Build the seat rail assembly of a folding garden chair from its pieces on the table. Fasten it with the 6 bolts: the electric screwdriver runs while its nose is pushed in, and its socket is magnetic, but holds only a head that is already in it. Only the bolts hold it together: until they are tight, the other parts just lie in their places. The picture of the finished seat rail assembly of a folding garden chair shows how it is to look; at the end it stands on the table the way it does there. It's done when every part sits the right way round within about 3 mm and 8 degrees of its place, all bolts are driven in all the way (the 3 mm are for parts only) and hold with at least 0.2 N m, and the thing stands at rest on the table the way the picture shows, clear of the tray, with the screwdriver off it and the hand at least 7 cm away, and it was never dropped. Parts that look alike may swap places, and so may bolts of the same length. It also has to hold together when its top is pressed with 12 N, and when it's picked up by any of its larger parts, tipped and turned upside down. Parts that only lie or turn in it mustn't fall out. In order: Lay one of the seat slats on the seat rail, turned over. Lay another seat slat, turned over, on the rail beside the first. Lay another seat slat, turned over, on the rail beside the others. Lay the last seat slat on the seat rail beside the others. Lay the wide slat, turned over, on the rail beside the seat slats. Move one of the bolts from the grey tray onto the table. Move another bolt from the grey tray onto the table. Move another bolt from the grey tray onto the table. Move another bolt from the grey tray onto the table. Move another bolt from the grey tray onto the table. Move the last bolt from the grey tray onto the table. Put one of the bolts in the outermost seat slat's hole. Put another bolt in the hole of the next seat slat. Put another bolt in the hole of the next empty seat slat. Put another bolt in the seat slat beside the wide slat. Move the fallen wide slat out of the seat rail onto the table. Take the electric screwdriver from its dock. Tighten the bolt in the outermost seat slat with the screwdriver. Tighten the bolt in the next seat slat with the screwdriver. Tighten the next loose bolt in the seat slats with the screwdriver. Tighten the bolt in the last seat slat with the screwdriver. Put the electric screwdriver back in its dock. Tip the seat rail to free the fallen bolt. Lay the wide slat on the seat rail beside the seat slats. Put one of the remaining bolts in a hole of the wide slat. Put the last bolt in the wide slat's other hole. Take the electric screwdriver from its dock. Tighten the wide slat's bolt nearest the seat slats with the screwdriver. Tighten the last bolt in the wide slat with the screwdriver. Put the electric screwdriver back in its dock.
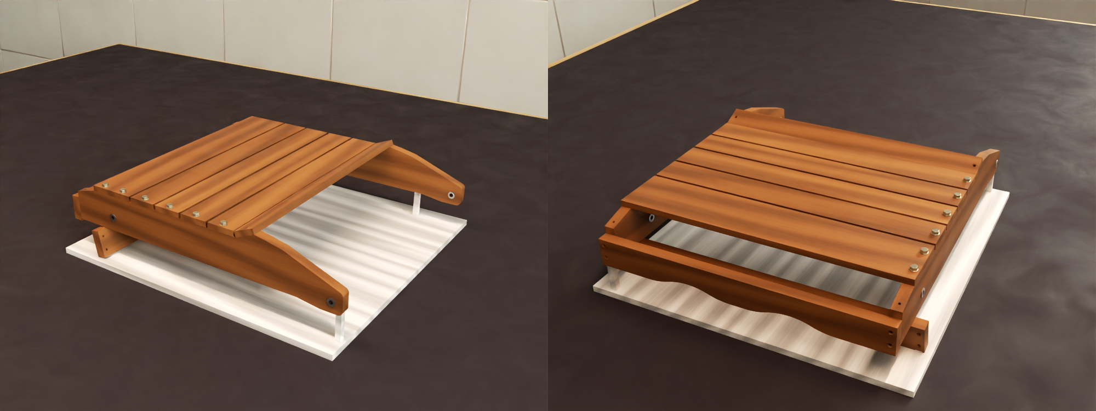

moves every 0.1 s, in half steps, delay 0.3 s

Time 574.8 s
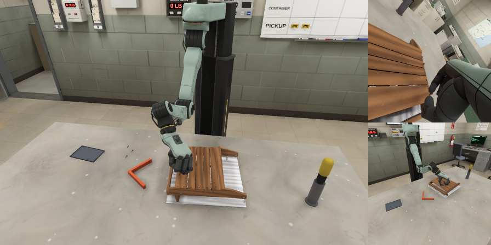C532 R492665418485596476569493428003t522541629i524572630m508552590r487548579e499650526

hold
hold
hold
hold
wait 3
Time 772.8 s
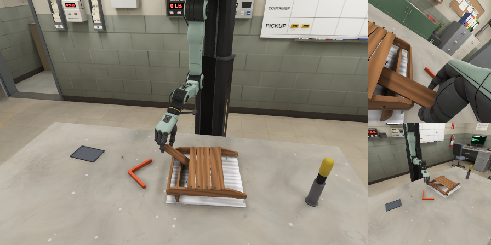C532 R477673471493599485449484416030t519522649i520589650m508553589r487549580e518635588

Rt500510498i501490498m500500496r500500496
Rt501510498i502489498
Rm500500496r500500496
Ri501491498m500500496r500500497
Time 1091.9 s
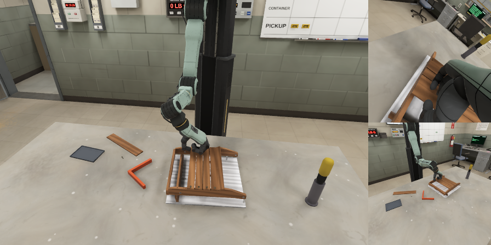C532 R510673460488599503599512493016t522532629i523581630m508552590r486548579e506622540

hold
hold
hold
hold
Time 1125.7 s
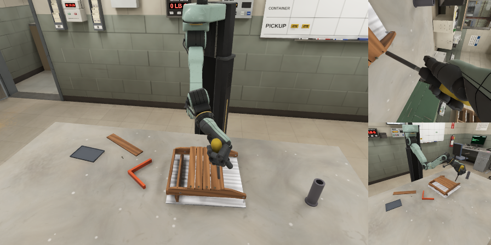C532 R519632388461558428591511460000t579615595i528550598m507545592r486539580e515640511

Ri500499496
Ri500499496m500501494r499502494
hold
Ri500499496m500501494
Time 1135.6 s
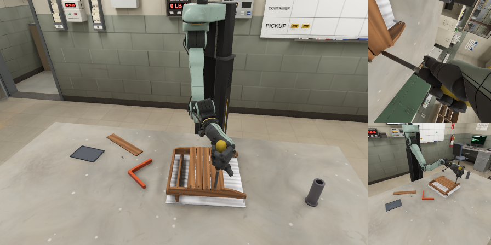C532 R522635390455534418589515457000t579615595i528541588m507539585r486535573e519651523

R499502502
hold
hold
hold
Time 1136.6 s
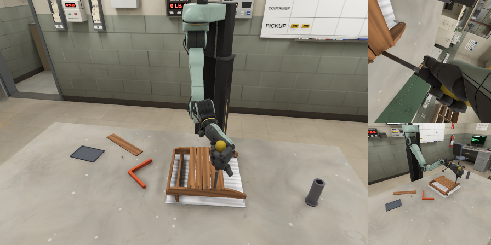C532 R522636390455534418589515457000t579615595i528541588m507539585r486535573e519651523

R500512500
hold
R500510500
R500510500
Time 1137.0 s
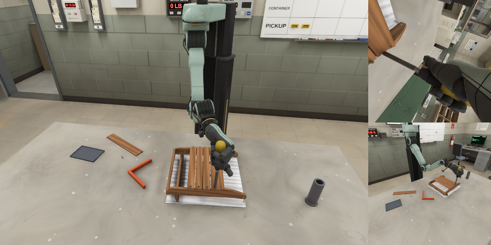C532 R522636390455534418589515457000t579615595i528541588m507539585r486535573e519651524

R500510500
hold
R500510500
hold
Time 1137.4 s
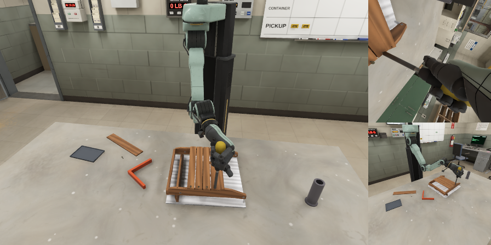C532 R522637390455535418589515457000t579615595i528541588m507539585r486535573e519652524

R500510500
Rr499503494
R500512500
hold
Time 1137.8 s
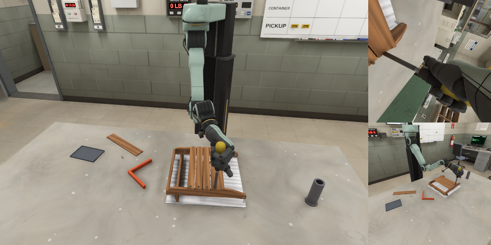C532 R522637390455535418589515457000t579615595i528541588m507539585r486535573e519652524

Rm500502493
hold
hold
R500512500
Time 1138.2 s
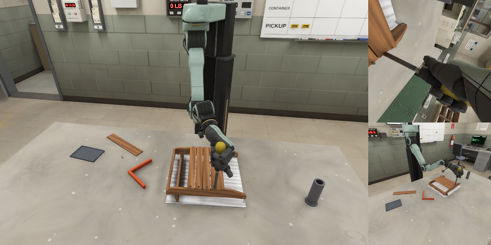C532 R522638390455535418589515458000t579615595i528541588m507539585r486534573e519652524

hold
hold
hold
hold
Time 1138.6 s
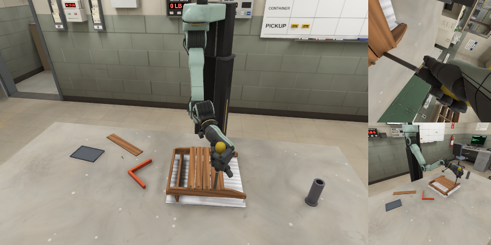C532 R522638390455535418589515458000t579615595i528541588m507539585r486534572e519652524

hold
hold
hold
hold
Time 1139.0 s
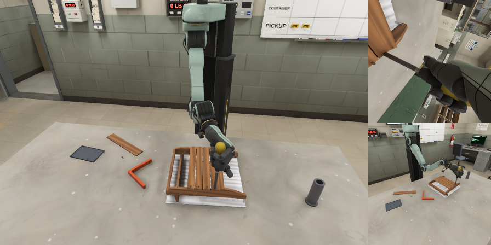C532 R522638390455535418589515458000t579615595i528541588m507539585r486534572e519652524

hold
hold
hold
hold
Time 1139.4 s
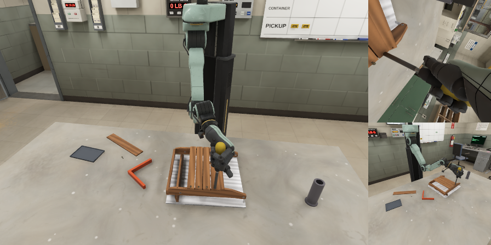C532 R522638390455535418589515458000t579615595i528541588m507539585r486534572e519652524

R499512502
hold
R500510500
hold
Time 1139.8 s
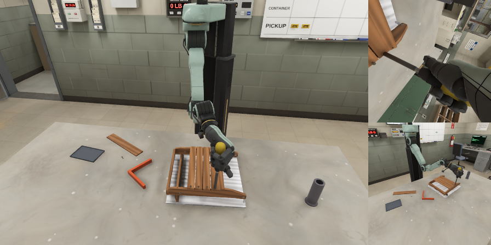C532 R522638390455535418589515458000t579615595i528541588m507539585r486534572e519652524

hold
R500512500
hold
hold
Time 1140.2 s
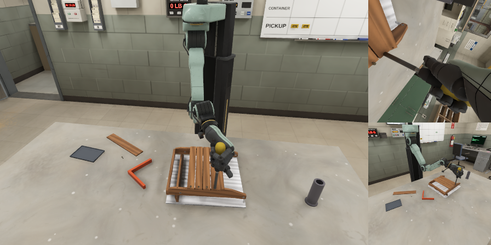C532 R522638390455535418589515458000t579615595i528541588m507539585r486534572e519652524

hold
hold
hold
hold
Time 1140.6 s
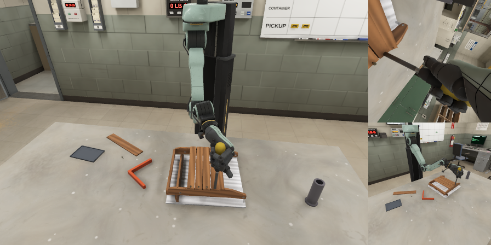C532 R522638390455535418589515458000t579615595i528541588m507539585r486534572e519652524

hold
R500512500
hold
hold
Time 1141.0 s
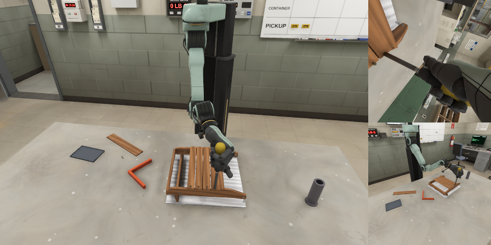C532 R522638390455535418589515458000t579615595i528541588m507539585r486534572e519652524

hold
hold
R500512500
hold
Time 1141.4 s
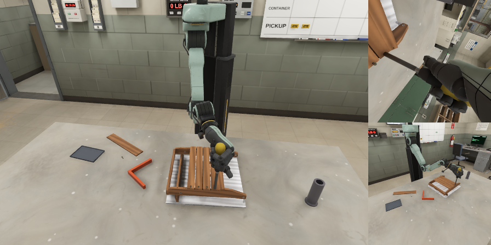C532 R522639390455535418589515458000t579615595i528541588m507539585r486534572e519652524

Rr499503494
R502512501i500500496
hold
hold
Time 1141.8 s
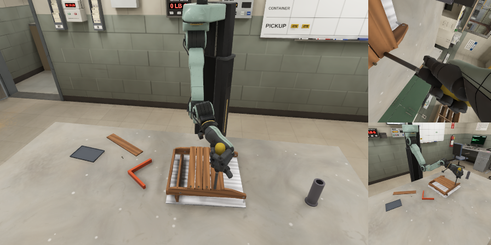C532 R522639390455535418589515458000t579615595i528541588m507539585r486534572e519652524

R500512500
hold
hold
R500514500
hold
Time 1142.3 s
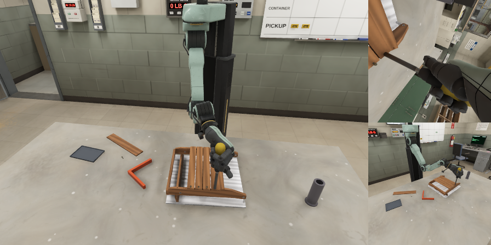C532 R522639390455535418589515458000t579615595i528540587m507539585r486534572e519652524

R500512500
hold
hold
hold
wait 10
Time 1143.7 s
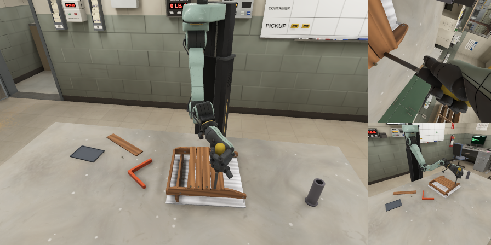C532 R522639390455535418589515458000t579615595i528540587m507539585r486534572e519652524

hold
hold
hold
hold
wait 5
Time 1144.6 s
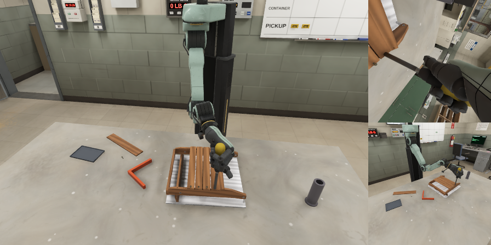C532 R522639390455535418589515458000t579615595i528540587m507539585r486534572e519652524

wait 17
R499512502
R492506507494500495500
R483502515489500488500
R474504523482500481500
R469508529478500477500
R465512531476500473500
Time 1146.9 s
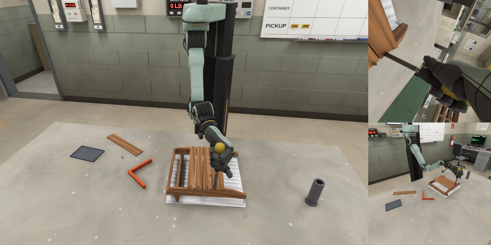C532 R521638391456535417590512457000t579615595i528540587m507539585r486534572e518653525

R466514529477500474500
R475510521482500481500
R486506512489500488500r499504494
R493500505
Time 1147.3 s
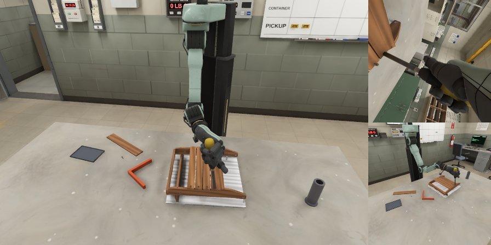C532 R515638396461529413590490457000t579615595i528540587m507539585r486534572e514659535

R499490502
R500476500500500503500
R501468496505500507500i500500496
R507476482515500517500
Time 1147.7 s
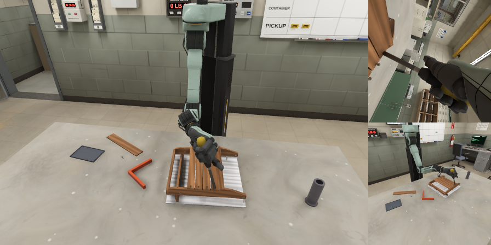C532 R511639399464525410588477459000t579615595i528540587m507539585r486534572e512662541

R510486472524500527500
R508494471527500527500
R507494475525500523500
R504494485517500517500
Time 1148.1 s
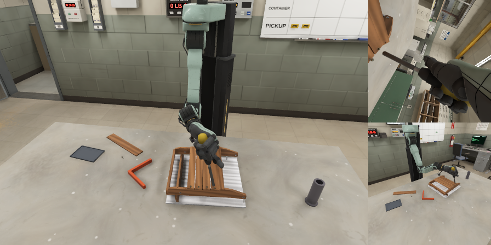C532 R512635398463526411589482458000t579615595i528540587m507539585r486534572e512660536

R501494493511500509500
hold
hold
R502500501
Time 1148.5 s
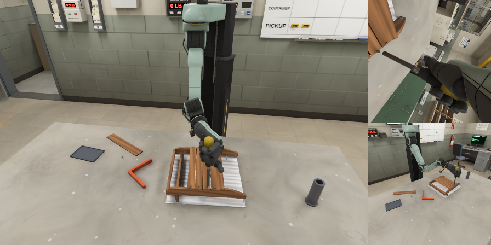C532 R513633392457533416590508457000t579615595i528540587m507539585r486534572e514653525

hold
hold
R500498500
hold
hold
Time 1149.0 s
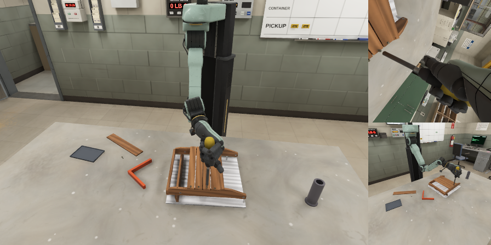C532 R513633391456534417590511458000t579615595i528540587m507539585r486534571e514652524

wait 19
R499500502
R499504502
R500506503
R500506503
R500504503
hold
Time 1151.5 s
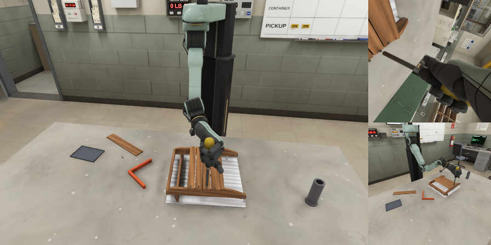C532 R513634391456534417590511458000t579615595i528540587m507539585r486534571e514652524

hold
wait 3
R500502500
R500508500
R499512502
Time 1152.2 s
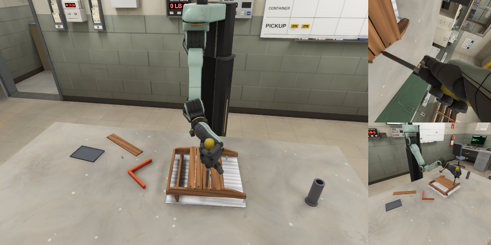C532 R513635392456534417590511458000t579615595i528540587m507539585r486534571e514652525

R499512502
R500514500
hold
R500510500
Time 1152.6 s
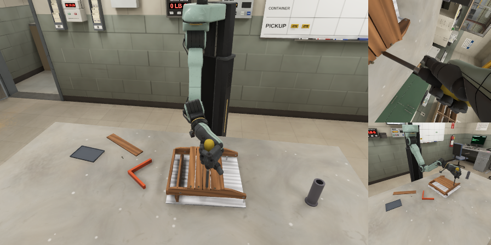C532 R513636392457534417590511458000t579615595i528540587m507539585r486534571e514653525

hold
R502510501
hold
hold
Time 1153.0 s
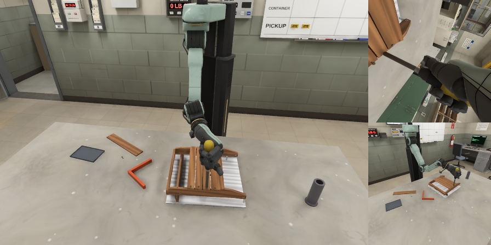C532 R513637392457535417590511458000t579615595i528540587m507539585r486534571e514653525

R500510500
hold
hold
R502510501
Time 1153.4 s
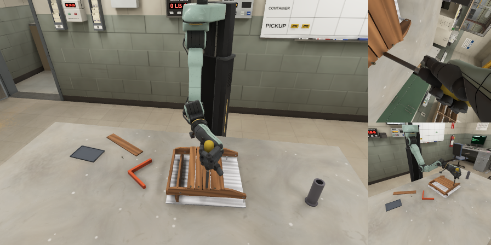C532 R513637392457535417590511458000t579615595i528540587m507539585r486534571e514653526

hold
R502512501
hold
hold
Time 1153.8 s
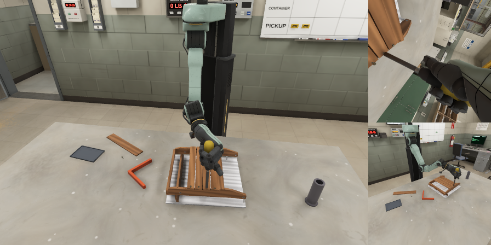C532 R513638392457535417590511458000t579615595i528540587m507539585r486534571e514653526

hold
R500512500
hold
hold
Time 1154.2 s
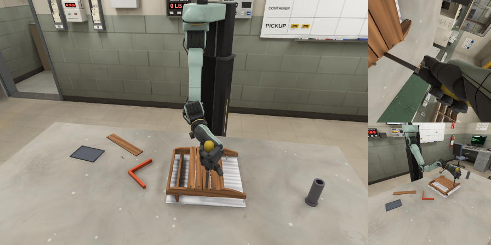C532 R513638392457535417590511458000t579615595i528540587m507539585r486534571e514653526

hold
hold
R502512501
hold
